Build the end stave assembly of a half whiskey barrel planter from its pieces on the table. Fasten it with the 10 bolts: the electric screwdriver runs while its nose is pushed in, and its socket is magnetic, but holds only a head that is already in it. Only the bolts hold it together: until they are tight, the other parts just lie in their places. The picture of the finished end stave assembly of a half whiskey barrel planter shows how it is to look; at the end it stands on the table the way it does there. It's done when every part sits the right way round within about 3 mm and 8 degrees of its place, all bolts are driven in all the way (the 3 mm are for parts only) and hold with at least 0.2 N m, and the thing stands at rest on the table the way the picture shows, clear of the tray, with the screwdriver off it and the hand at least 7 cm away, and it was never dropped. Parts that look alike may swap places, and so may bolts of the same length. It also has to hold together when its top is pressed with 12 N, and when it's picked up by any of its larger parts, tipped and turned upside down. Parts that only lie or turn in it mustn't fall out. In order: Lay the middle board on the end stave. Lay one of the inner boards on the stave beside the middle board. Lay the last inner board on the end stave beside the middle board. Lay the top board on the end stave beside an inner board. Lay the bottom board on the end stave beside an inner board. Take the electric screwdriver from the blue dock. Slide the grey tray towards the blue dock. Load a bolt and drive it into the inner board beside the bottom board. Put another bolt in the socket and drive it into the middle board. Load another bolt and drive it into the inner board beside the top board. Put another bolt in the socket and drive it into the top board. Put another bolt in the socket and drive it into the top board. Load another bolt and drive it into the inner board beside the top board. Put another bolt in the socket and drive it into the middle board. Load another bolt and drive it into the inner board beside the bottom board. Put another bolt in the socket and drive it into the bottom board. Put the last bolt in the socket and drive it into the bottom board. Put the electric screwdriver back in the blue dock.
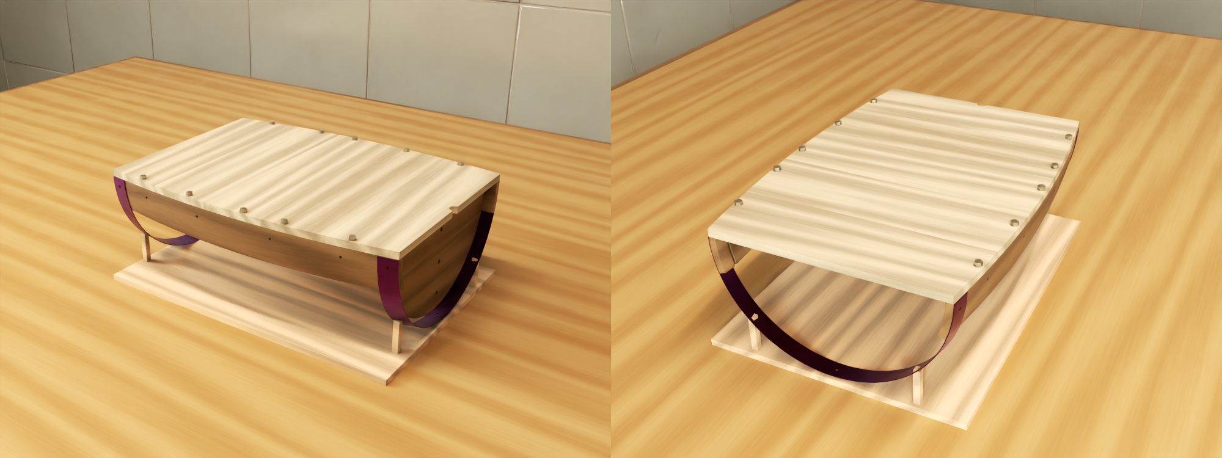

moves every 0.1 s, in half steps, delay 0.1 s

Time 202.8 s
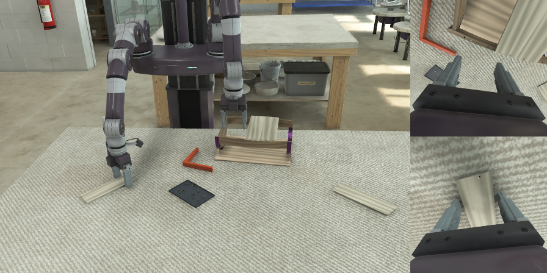C527 R412704562500600500566500425062e416597611 L523663587500600500599500488068e521541615

R500498502500500500490
R500496502500500500490
R499488504500500498490
R499474504500498498500
R500450508500486500500
R501428514500472502500
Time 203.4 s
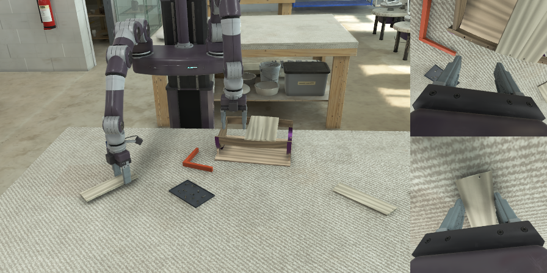C527 R412700563500600500568499426060e416594611 L523663587500600500599500488068e521541615

R501414520500460500500
R501408529502450500500
R500408535502444501500
R501410539502444501500
R500412543502444500500
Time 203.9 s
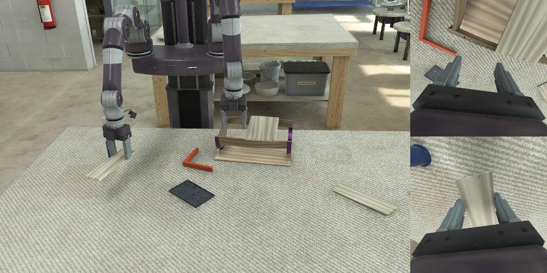C527 R413677569500600499593500463060e416568614 L523663587500600500599500488068e521541615

R499416548502444500500
R500418551502442501500
R499420556502442501500
R500426558503444497500
R503434561505446495500
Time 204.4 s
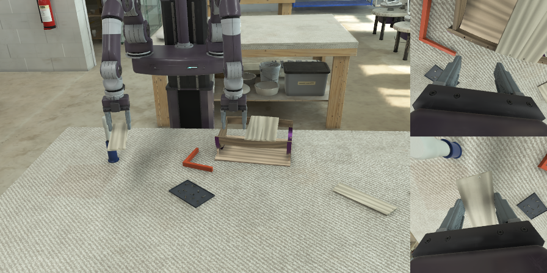C527 R413654583500600499599500517060e416544626 L523663587500600500599500488068e521541615

R503450553504458493500
R504470540504472491500
R501486522504484493500 L499498502
R500494508
L500498502
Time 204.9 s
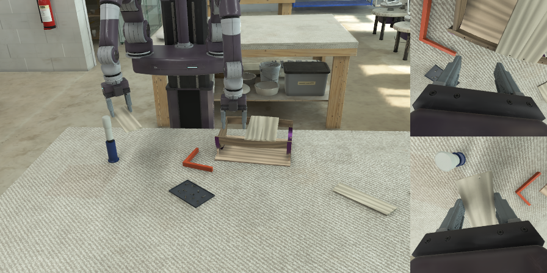C527 R413645593506600503589493544060e415533635 L523662587500600500599500488068e521541615

hold
hold
hold
hold
B500501499
B498505497
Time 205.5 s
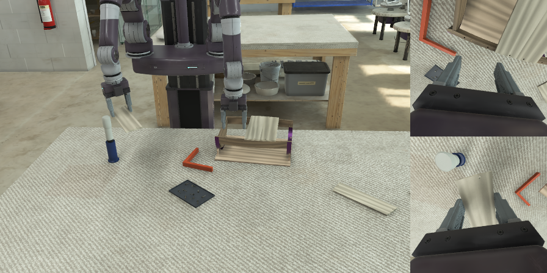C527 R414645593506600503589493544060e415533635 L523662587500600500599500488068e521541615

B496510494
R503498503498500500500 B494516491
B492523487
B490528484
B488533481
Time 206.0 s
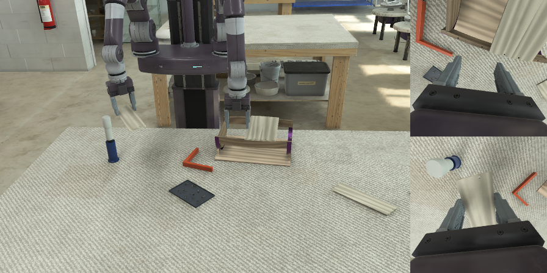C527 R418645597506600502591493541060e421533638 L528662587500600500599500485068e525541615

B486539477
B484543475
B483547472
B482552470
B481555468
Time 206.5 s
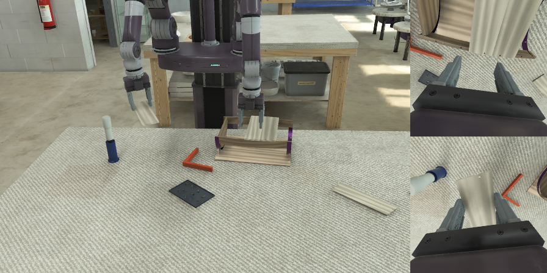C527 R434645608506600501594493532060e439533648 L541662587500600500597500475068e541541615

B480559466
B479561465
B478563463
B478566462
B477567461
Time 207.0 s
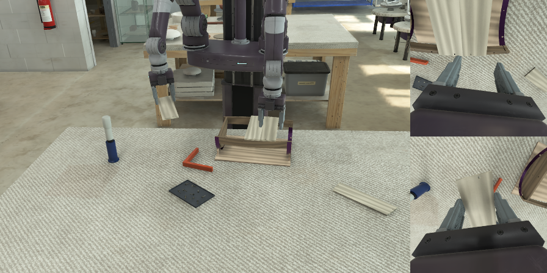C527 R457645619506600500598494519060e467533658 L561662584500600500593500462068e564541612

B477568460
B477568460
B477568461
B477567462
B478565462
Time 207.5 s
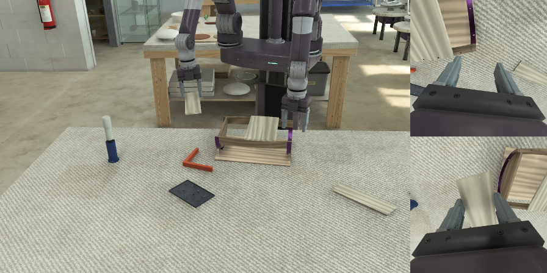C527 R485645628506600500600494504060e500533666 L582662578500600500586500449068e589541605

R500498502 B478563463
B479561465
B480558466
B481555468
B482551470
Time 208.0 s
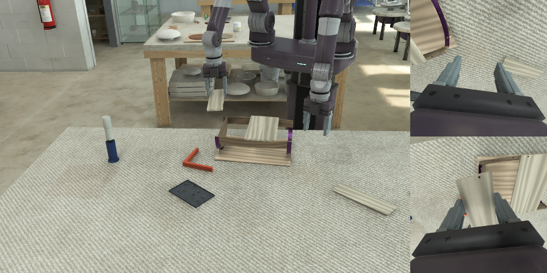C527 R511645633506600499599494490060e531533668 L600662570500600500578500437068e611541596

B483547472
B485543475
B487538478
B488533481
B490527485
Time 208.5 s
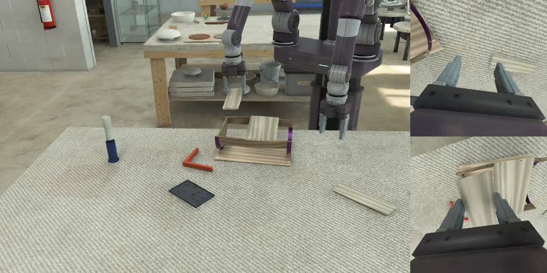C527 R530645634506600498598494480060e554533667 L612662562500600500571500430068e626541587

B492521488
B494515491
B496510494
hold
hold
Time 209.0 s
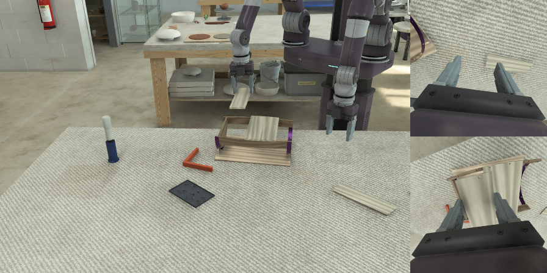C527 R537645634506600498597494477060e564533666 L617662559500600500569500427068e632541582

hold
R500498502
hold
hold
hold
